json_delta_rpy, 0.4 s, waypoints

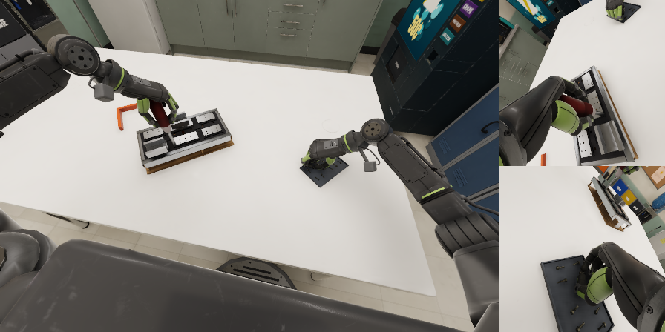R 501 -126 -3, 0 10 -99, -4 99 10, 0, tips 18 37 104, 19 57 105, 6 44 71, -10 40 63, -21 39 57. L 451 347 174, -2 6 -100, -70 71 6, 25, tips 20 -25 124, 23 -66 125, 6 -66 124, -10 -43 56, -22 -42 51. Base. Head 12 56. Camera 90 15 555, 55 12 -83, 21 -98 0

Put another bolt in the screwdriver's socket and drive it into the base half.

{"right": {"position": {"x": 0.0, "y": 0.0, "z": -4.0}, "rotation": {"roll": -0.1, "pitch": 0.3, "yaw": -0.2}, "thumb": {"thumb_x": 0.0, "thumb_y": 1.6, "thumb_z": 1.3}, "index": {"index_x": 0.2, "index_y": -2.2, "index_z": 1.0}, "middle": {"middle_x": 0.0, "middle_y": 0.0, "middle_z": -5.0}, "ring": {"ring_x": 0.1, "ring_y": -0.1, "ring_z": -4.9}, "little": {"little_x": 0.3, "little_y": 0.1, "little_z": -3.9}}, "left": {"position": {"x": -0.4, "y": 2.0, "z": -6.0}, "rotation": {"roll": 0.2, "pitch": 0.6, "yaw": 0.0}, "grip": 0.10, "thumb": {"thumb_x": -4.2, "thumb_y": -26.7, "thumb_z": -9.3}, "index": {"index_x": -1.2, "index_y": 10.2, "index_z": -3.2}, "middle": {"middle_x": -0.4, "middle_y": 12.8, "middle_z": -5.2}, "ring": {"ring_x": 0.0, "ring_y": 0.9, "ring_z": 0.4}, "little": {"little_x": 0.3, "little_y": 0.0, "little_z": 0.1}}, "base": {"forward": 0.0, "left": -0.6, "turn_left": 0.0}, "head": {"pan": 0.5, "tilt": -0.1}}
